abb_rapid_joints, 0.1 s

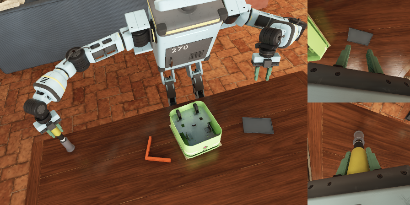R joints 102 84 -84 48 93 -85 -66, 348 -784 933, 0 0 -100, -49 87 0, 36. L joints 78 60 -42 133 79 -103 43, 410 267 1012, 24 -9 -97, 34 94 -1, 40. Torso joints 440. Base. Camera 1095 -323 1862, -64 5 -77, 23 97 -13
T_ROB_R: MoveAbsJ [102.0,83.9,-84.4,48.0,92.8,-85.3,-65.7], vmax, fine, tool0;
T_ROB_R: g_MoveTo 35.7;
T_ROB_L: MoveAbsJ [78.4,60.2,-41.9,133.1,78.7,-102.8,42.6], vmax, fine, tool0;
T_ROB_L: g_MoveTo 40.2;
Set_torso [439.6];
Set_base [0.0,0.0,0.0];

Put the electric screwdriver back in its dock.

T_ROB_R: MoveAbsJ [101.1,83.7,-84.6,47.8,93.3,-84.5,-65.8], vmax, fine, tool0;
T_ROB_R: g_MoveTo 25.7;
T_ROB_L: MoveAbsJ [78.4,60.3,-41.9,133.1,78.7,-102.7,42.5], vmax, fine, tool0;
Set_base [0.0,-0.2,0.0];
